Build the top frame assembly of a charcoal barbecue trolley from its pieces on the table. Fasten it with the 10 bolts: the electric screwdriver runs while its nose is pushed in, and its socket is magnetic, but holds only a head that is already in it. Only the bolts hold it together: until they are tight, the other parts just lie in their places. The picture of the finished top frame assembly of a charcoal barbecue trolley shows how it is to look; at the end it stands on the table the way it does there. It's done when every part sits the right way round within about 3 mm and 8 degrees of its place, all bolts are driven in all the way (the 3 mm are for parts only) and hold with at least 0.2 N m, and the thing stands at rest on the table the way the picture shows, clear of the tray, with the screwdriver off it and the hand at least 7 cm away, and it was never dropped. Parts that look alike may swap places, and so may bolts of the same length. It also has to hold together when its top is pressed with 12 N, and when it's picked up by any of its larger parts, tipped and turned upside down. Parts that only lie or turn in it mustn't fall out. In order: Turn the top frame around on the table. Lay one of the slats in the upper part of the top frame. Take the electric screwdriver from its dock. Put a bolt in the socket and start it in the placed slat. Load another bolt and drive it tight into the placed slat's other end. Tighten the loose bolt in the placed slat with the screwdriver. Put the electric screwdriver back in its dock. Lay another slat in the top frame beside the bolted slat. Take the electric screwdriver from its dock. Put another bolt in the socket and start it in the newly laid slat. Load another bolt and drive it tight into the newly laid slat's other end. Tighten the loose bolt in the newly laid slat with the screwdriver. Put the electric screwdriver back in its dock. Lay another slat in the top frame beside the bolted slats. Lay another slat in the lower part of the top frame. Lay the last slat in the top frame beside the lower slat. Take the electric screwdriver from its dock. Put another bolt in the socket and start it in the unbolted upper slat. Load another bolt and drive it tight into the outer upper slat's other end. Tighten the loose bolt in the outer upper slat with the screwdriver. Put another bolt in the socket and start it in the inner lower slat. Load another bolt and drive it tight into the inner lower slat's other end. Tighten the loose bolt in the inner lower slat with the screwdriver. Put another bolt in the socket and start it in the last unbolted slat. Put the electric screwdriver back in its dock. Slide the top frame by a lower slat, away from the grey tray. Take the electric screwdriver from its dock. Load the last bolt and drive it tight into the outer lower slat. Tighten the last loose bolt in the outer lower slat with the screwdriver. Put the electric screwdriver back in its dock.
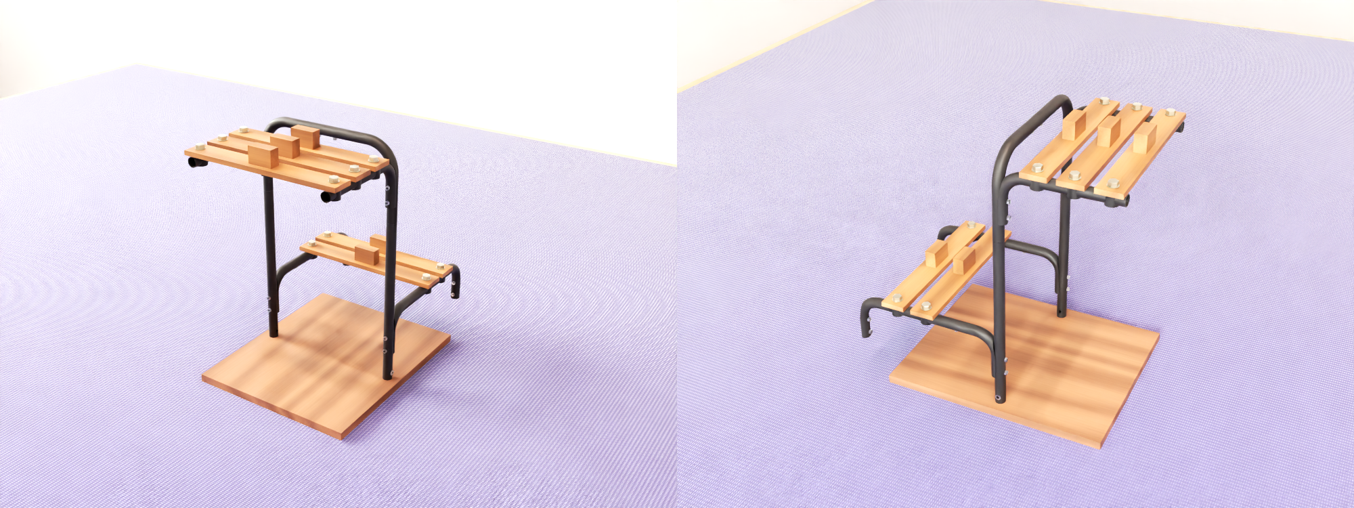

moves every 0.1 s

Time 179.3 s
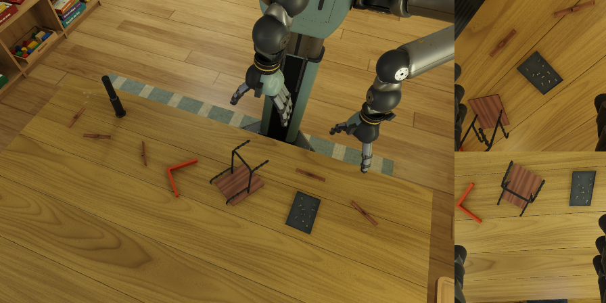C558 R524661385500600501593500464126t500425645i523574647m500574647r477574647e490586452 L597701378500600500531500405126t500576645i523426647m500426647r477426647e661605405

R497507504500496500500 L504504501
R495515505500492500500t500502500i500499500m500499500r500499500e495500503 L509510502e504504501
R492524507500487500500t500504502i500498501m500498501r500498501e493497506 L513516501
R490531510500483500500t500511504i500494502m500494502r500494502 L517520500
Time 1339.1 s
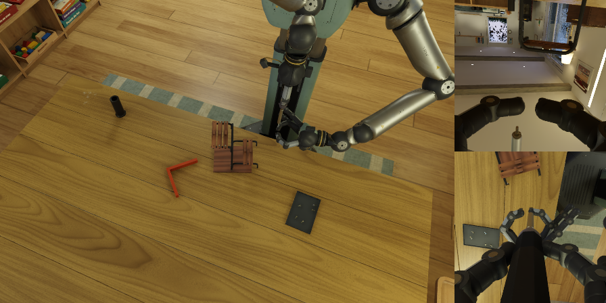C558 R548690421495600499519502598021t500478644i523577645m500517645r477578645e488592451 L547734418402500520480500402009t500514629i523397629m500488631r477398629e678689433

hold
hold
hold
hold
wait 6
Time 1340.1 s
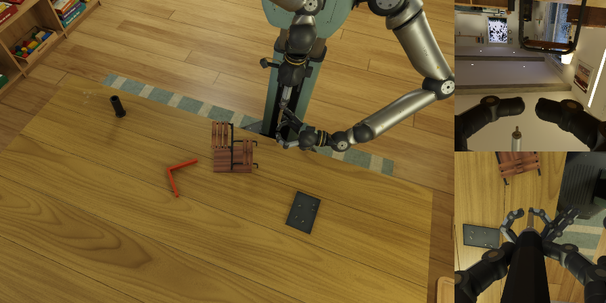C558 R548690421495600499519502598021t500478644i523577645m500517645r477578645e488592451 L547734418402500520480500402009t500514629i523397629m500488631r477398629e678689433

hold
hold
hold
hold
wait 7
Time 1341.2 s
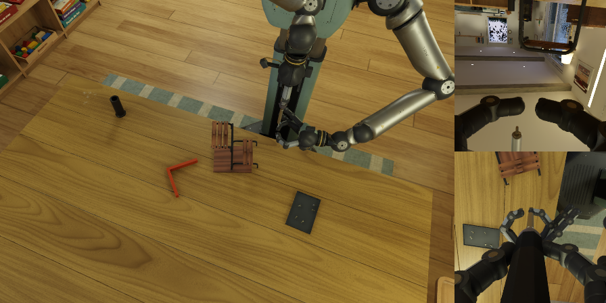C558 R548690421495600499519502598021t500478644i523577645m500517645r477578645e488592451 L547734418402500520480500402009t500514629i523397629m500488631r477398629e678689433

hold
hold
hold
hold
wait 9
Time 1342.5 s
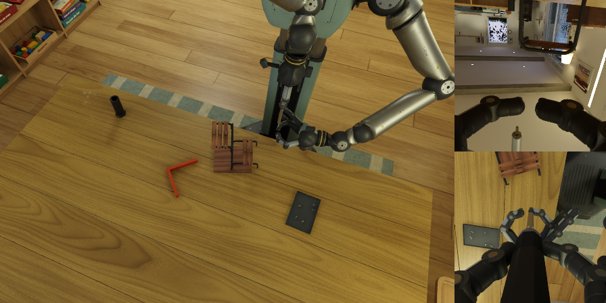C558 R548690421495600499519502598021t500478644i523577645m500517645r477578645e488592451 L547734418402500520480500402009t500514629i523397629m500488631r477398629e678689433

hold
hold
hold
hold
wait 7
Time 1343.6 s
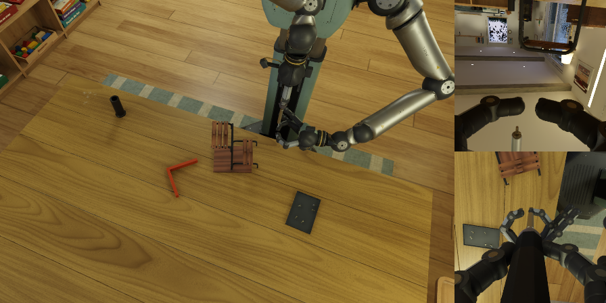C558 R548690421495600499519502598021t500478644i523577645m500517645r477578645e488592451 L547734418402500520480500402009t500514629i523397629m500488631r477398629e678689433

hold
hold
hold
hold
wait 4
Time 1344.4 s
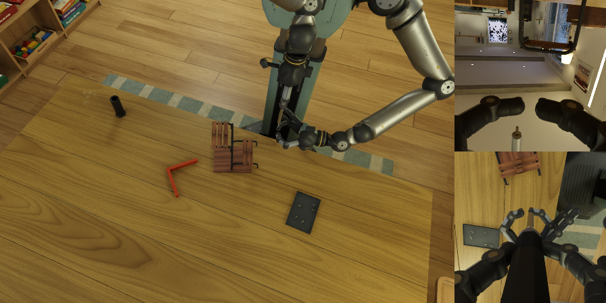C558 R548690421495600499519502598021t500478644i523577645m500517645r477578645e488592451 L547734418402500520480500402009t500514629i523397629m500488631r477398629e678689433

hold
hold
hold
hold
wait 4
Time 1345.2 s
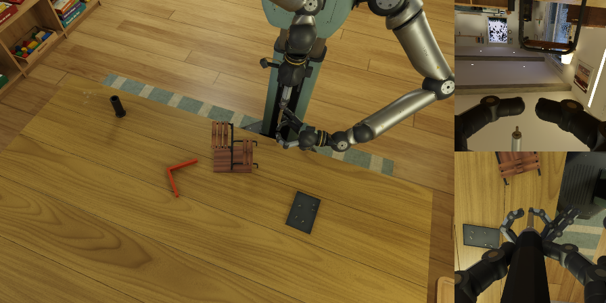C558 R548690421495600499519502598021t500478644i523577645m500517645r477578645e488592451 L547734418402500520480500402009t500514629i523397629m500488631r477398629e678689433

hold
hold
hold
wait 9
R498498502 L500499501501500499500
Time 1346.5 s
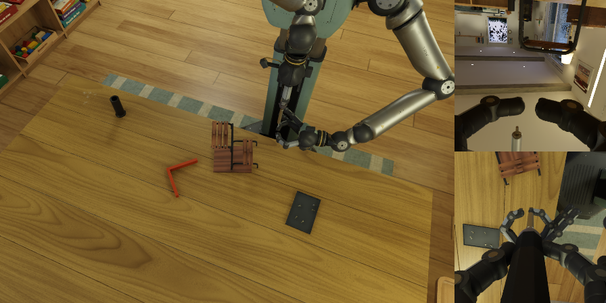C558 R548690421495600499519502598021t500478644i523577645m500517645r477578645e488592451 L547734418402500520480500402009t500514629i523397629m500488631r477398629e678689433

R493498503 L501500499503500497500
R486498504 L502502497506500495500
R476498503500499500500e483497509 L503505494512499491500
R467498501 L504509490518498486500
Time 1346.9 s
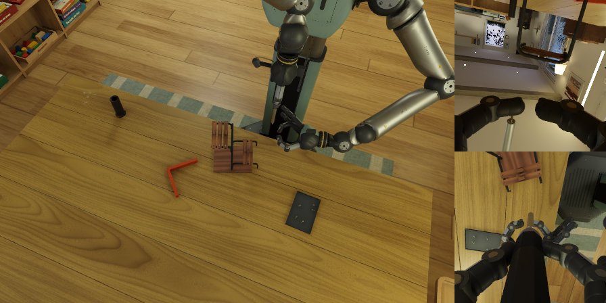C558 R541689421495600499519502598021t500478644i523577645m500517645r477578645e484591454 L548736415402507519482516403009t500514629i523397629m500488631r477398629e679688432

R459500498500498500500 L506510487522497483500
R455502494500497500500 L507510486524495481500
R455503490500496500500 L507510486524493481500
R455503487500495500500 L507510485524492481500
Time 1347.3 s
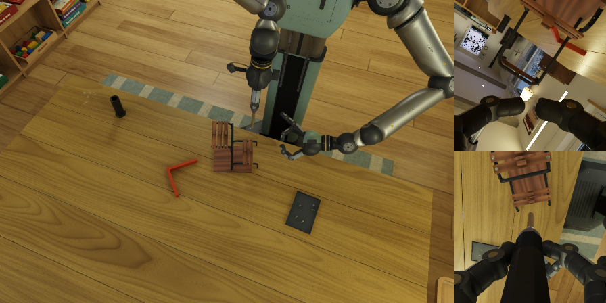C558 R522691417496600499514501599021t500478644i523577645m500517645r477578645e471592460 L552741409405527517499552415009t500514629i523397629m500488631r477398629e680685430

R455503485500495500500e481502513 L508511485524491481500
R454503486499495501500 L507511485524490481500
R455503486499496501500 L507511486523488481500
R455504486500496500500 L507511486522486481500e494496489
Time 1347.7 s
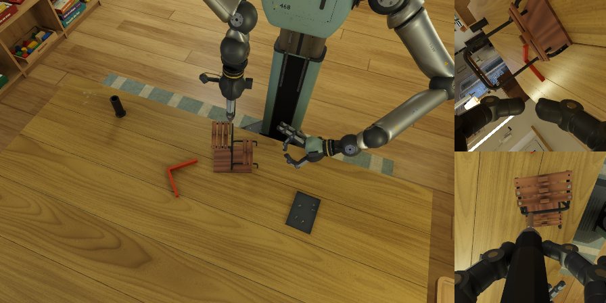C558 R502693410496600499507502600021t500478644i523577645m500517645r477578645e463594466 L555747402413547516529575440009t500514629i523397629m500488631r477398629e679683427

R461504488500496500500 L506510486521485482500
R468504491499497500500 L506510486521484482500
R480504494499498501500 L506511486520483482500
R490504498 L506511485519482482500
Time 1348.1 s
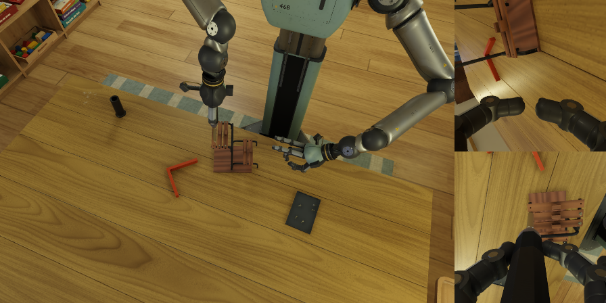C558 R491695406496600498503502600021t500478644i523577645m500517645r477578645e459596468 L558752396423562513557577471009t500514629i523397629m500488631r477398629e675682423

R496502501 L507511485518480483500
R499501501500500500500 L507511485517479483500
L507510486515478483500
L506510486514477483500
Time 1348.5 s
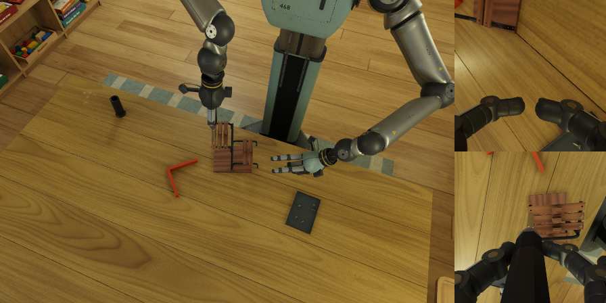C558 R490697406496600499502502600021t500478644i523577645m500517645r477578645e459597468 L561758388439579508579559517009t500514629i523397629m500488631r477398629e669684419

L506510486514476484500
R501499502 L506510486512475485500
L506511486511475485500
L506511486510474485500
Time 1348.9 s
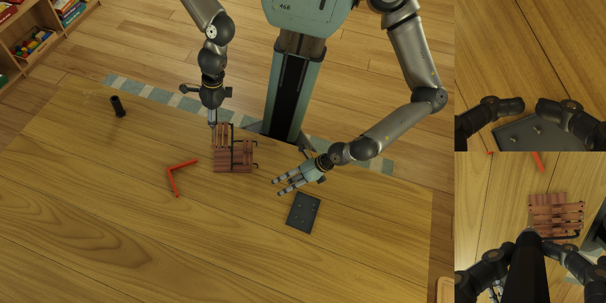C558 R490697406496600498502502600021t500478644i523577645m500517645r477578645e459597468 L564763381456590505576535555009t500514629i523397629m500488631r477398629e661686415

R500498501 L506511486508473485500
L506511486507472485500
L506511486505472486500
L506511485504471486500
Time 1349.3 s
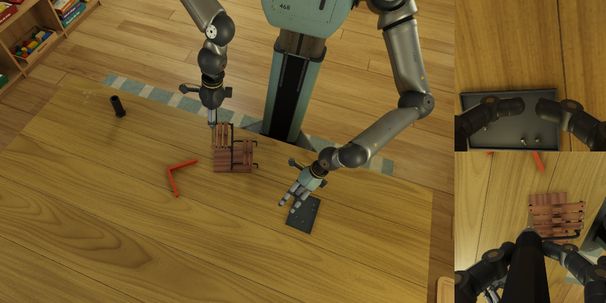C558 R490697406496600498502502600021t500478644i523577645m500517645r477578645e459597467 L567769374475597499551514585009t500514629i523397629m500488631r477398629e650688411

L506511485503471487500
L506510486501471487500
L506510487499474488500
L505509488499478490500
